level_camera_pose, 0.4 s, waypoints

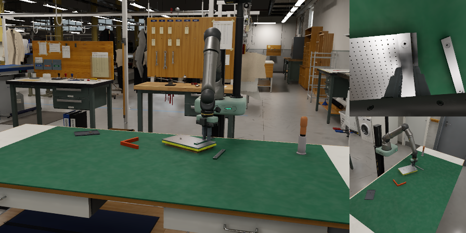R 174 469 1773, 0 100 0, 75 0 -67, 19. Base. Camera 532, 0 20 98, 100 -1 0
R544617693500600500575500433019 B500500500

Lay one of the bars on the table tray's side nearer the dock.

R544618693500600500575500434012
